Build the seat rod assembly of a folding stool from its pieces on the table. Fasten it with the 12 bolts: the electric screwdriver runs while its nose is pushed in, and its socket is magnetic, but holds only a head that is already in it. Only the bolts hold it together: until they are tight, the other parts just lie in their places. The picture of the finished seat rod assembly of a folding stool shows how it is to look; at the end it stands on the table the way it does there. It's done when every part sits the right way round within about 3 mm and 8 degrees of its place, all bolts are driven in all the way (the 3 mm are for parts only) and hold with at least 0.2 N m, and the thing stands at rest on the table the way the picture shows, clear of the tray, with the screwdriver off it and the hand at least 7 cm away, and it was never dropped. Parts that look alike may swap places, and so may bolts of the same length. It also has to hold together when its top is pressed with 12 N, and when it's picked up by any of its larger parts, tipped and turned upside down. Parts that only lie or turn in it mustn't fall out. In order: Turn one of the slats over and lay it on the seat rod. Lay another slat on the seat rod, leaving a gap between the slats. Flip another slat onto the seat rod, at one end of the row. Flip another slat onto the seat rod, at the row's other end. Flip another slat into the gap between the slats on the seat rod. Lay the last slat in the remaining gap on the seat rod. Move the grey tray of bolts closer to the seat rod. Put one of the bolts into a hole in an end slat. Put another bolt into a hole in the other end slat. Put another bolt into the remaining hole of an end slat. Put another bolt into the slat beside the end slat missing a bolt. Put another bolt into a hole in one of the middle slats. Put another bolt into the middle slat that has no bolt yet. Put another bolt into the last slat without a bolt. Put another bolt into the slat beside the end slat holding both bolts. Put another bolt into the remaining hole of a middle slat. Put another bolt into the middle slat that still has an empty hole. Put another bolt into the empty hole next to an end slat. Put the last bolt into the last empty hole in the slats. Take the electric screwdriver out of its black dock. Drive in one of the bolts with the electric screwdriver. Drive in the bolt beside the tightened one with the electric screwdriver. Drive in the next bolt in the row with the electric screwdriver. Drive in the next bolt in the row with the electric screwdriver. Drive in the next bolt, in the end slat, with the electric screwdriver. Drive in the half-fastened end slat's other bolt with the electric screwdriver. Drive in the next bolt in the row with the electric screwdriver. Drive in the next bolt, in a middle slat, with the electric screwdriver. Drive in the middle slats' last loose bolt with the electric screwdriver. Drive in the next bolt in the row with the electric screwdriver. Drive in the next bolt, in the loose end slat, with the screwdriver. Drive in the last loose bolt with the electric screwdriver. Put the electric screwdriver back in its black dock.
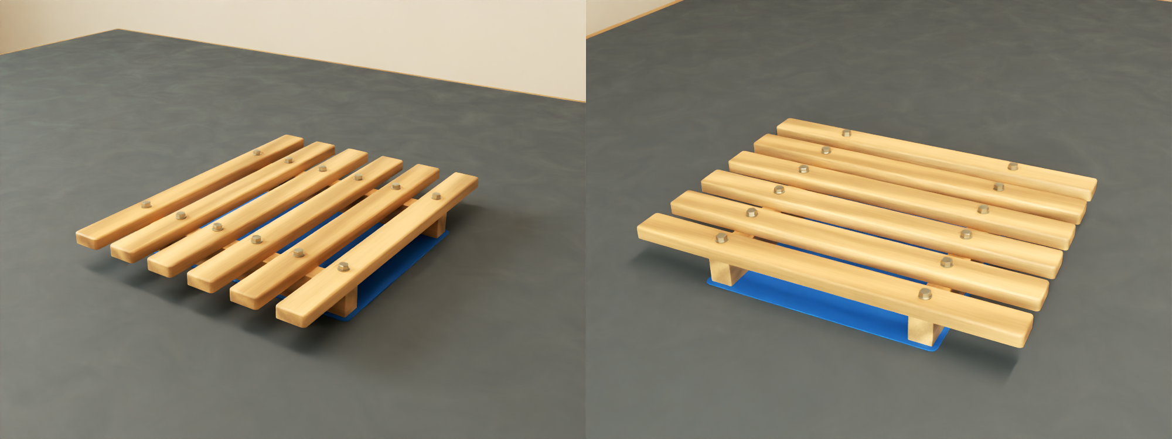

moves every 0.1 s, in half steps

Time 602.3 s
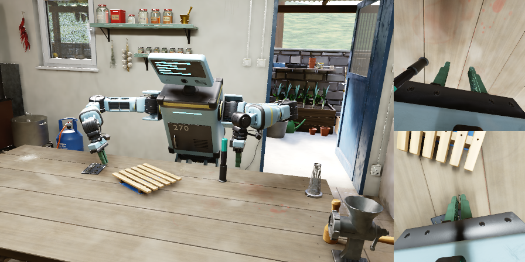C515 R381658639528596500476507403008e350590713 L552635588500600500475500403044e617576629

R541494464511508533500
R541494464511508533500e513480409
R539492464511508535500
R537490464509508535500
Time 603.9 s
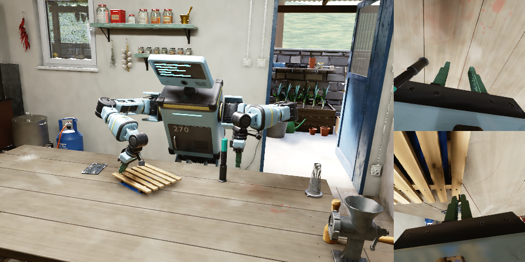C515 R407658615454585525455502411008e381584651 L552635588500600500475500403044e617578629

hold
hold
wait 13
R500502500
hold
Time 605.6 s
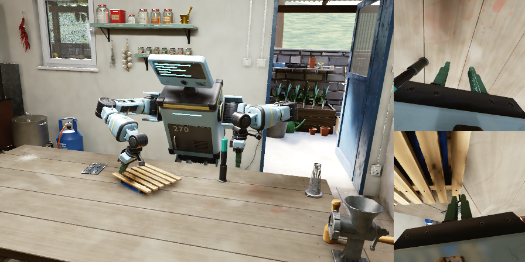C515 R407659615454585525455502411008e381584651 L552635588500600500475500403044e617578629

hold
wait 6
R500504502
R501508506
R501512508500502500500
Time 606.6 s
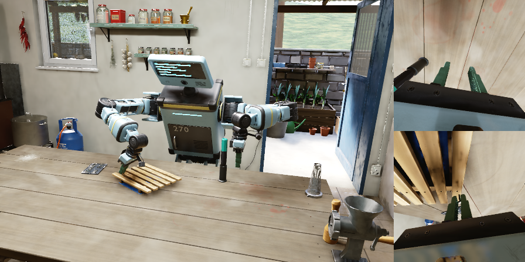C515 R407660615454585525455502411008e381584651 L552635588500600500475500403044e617578629

R501514508
R501512506
R500508502
hold
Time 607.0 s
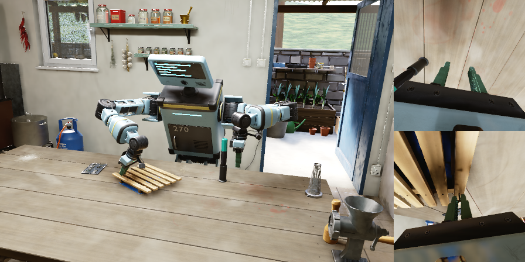C515 R407662617454585526454502411008e381586651 L552635588500600500475500403044e617578629

R500504498
hold
R500502500
hold
hold
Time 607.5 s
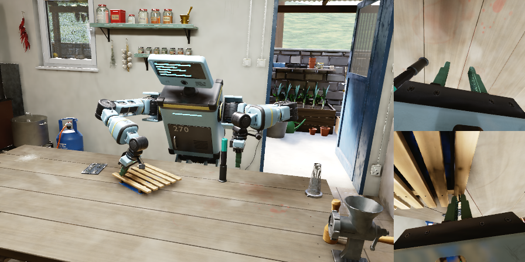C515 R407663616454585526454502411008e381586650 L552635588500600500475500403044e617578629

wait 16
R500502500
R500504500
R500506500
R500506500
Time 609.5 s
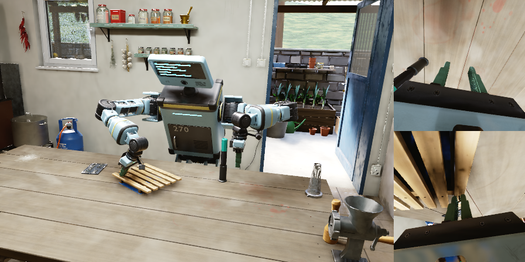C515 R407664616454585526454502411008e381587650 L552635588500600500475500403044e617578629

R500504500
hold
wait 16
R500502500500500500514
R500502500500500500506
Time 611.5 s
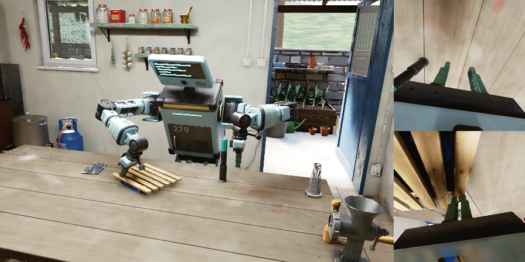C515 R407664616454585526454502411012e381587650 L552635588500600500475500403044e617578629

hold
hold
hold
hold
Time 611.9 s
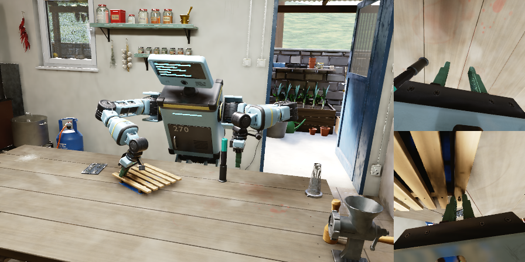C515 R407664616454585526454502411014e381587650 L552635588500600500475500403044e617578629

hold
hold
hold
hold
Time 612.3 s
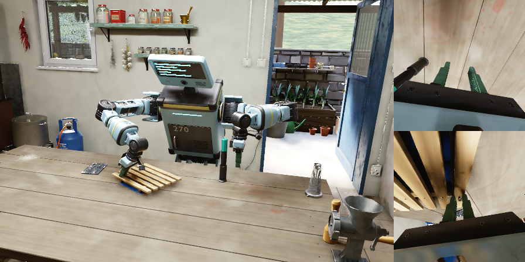C515 R407664616454585526454502411014e381587650 L552635588500600500475500403044e617578629

hold
hold
hold
hold
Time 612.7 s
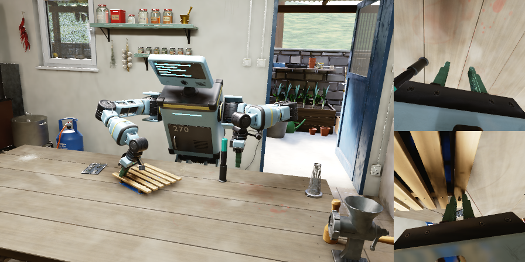C515 R407664616454585526454502411014e381587650 L552635588500600500475500403044e617578629

hold
hold
hold
hold
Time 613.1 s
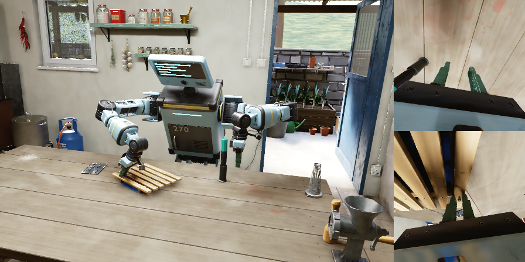C515 R407664616454585526454502411014e381587650 L552635588500600500475500403044e617578629

hold
hold
hold
hold
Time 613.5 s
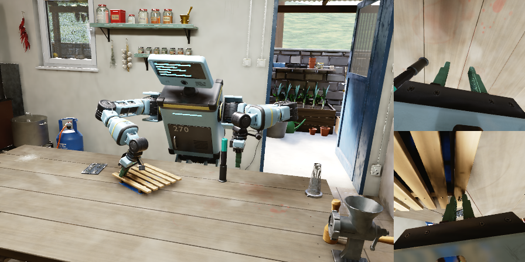C515 R407664616454585526454502411014e381587650 L552635588500600500475500403044e617578629

hold
hold
hold
hold
